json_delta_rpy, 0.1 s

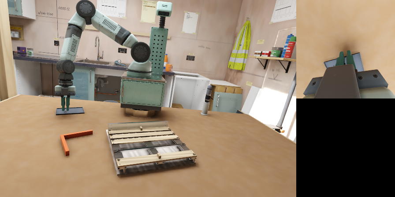R 158 -411 804, 17 5 -98, 28 -96 0, 11. Camera 1062 -43 1160, -96 8 -27, 5 99 11

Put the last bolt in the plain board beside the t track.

{"arm": {"position": {"x": -1.4, "y": -0.7, "z": 2.5}, "rotation": {"roll": 0.3, "pitch": -1.7, "yaw": -4.3}}}
